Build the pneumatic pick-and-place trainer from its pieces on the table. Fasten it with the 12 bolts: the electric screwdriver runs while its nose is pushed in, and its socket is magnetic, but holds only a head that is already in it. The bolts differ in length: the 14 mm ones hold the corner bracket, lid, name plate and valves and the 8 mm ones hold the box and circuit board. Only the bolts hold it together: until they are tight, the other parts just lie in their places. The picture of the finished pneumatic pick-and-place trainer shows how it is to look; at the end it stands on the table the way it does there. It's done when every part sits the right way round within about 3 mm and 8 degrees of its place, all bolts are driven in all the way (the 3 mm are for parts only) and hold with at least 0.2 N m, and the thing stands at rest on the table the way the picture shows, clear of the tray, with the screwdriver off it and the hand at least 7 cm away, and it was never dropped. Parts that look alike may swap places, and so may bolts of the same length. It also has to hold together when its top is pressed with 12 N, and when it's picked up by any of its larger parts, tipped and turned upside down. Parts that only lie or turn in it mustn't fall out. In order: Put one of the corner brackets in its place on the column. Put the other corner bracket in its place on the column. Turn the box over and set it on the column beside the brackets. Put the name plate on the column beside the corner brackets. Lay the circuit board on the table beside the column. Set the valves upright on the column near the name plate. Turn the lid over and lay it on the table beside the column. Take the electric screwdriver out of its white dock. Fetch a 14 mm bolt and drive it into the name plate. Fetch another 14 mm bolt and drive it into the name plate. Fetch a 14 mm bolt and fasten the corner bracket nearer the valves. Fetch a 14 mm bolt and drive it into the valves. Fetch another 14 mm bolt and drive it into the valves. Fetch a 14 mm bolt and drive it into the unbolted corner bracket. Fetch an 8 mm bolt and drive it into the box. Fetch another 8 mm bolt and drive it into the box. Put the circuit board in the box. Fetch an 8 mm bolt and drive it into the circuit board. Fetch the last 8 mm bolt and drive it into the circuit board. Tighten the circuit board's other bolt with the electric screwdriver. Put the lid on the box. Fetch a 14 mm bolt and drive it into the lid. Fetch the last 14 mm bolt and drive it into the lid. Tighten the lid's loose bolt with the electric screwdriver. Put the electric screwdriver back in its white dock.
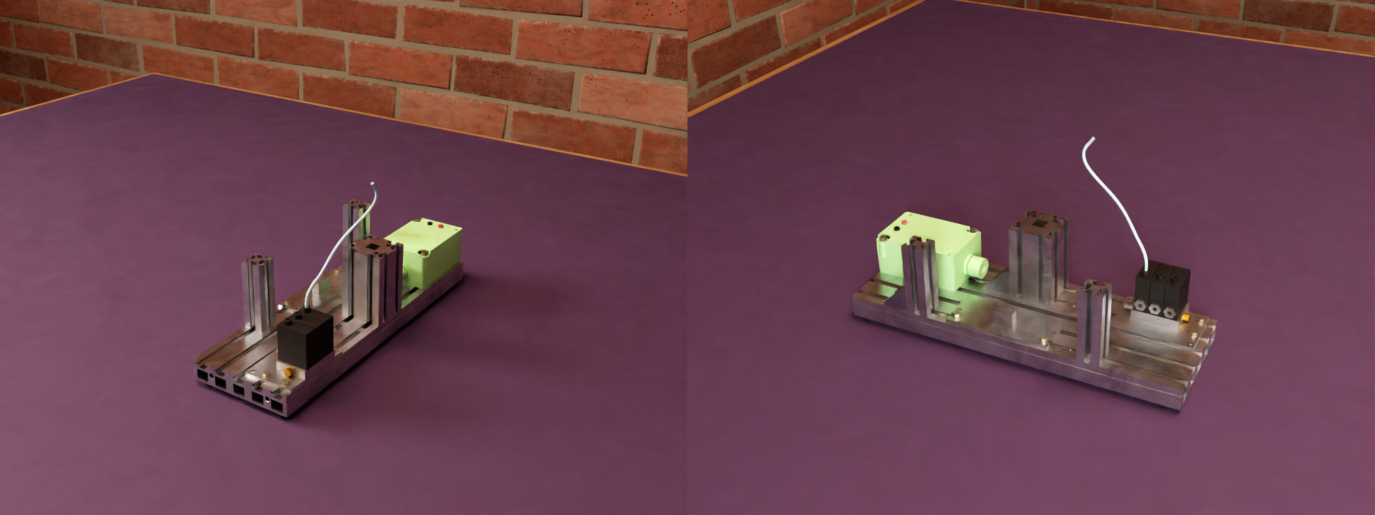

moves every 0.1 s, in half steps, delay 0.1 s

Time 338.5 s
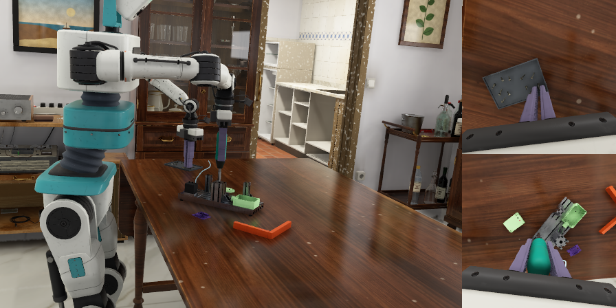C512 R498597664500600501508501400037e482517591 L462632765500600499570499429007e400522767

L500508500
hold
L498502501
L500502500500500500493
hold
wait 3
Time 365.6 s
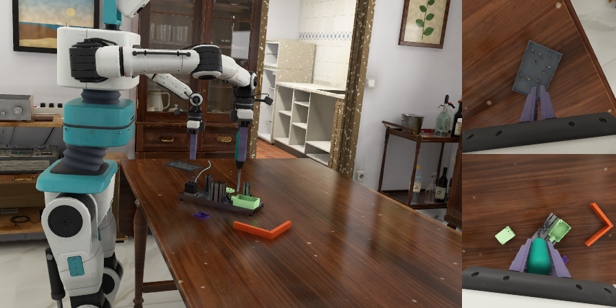C512 R514593655500600501508501400037e483511589 L466624779500600500507499600007e401520767

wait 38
R503500500 L500504500
R503508500 L498512501
R501512502 L496522501
R500512500 L494534499
R500510500 L494538499
R500510500 L498528501
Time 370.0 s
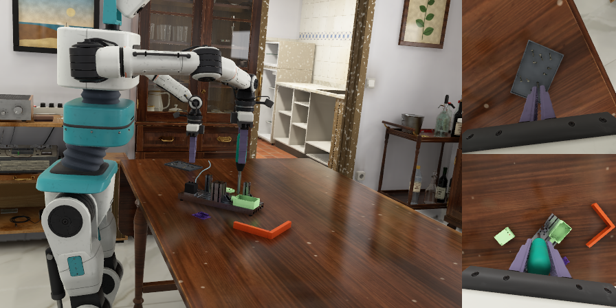C512 R515595656500600501508501400037e483512589 L465629779500600500507500600007e402521767

R500510500 L500516500
L502508499
R500508497
hold
hold
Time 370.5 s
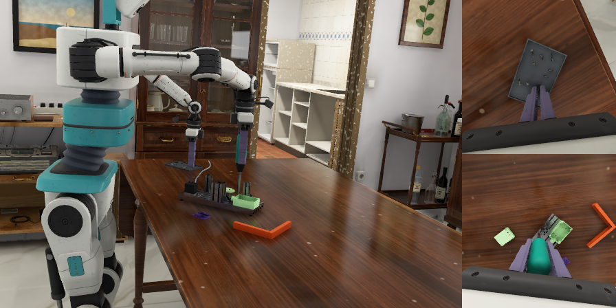C512 R515596656500600501508501400037e483513589 L465633779500600500507500600007e404523767

R499508498
L500502500500500500493
hold
hold
L501502502
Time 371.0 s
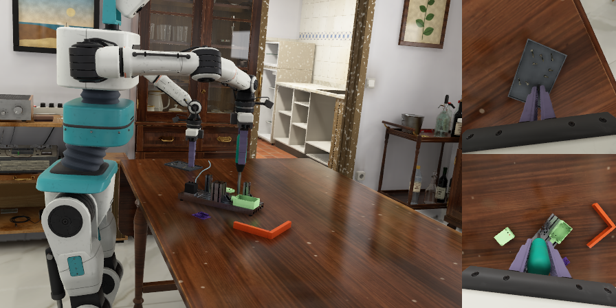C512 R515596656500600501508501400037e483513589 L465633779500600500507500600002e404523767

hold
hold
hold
hold
hold
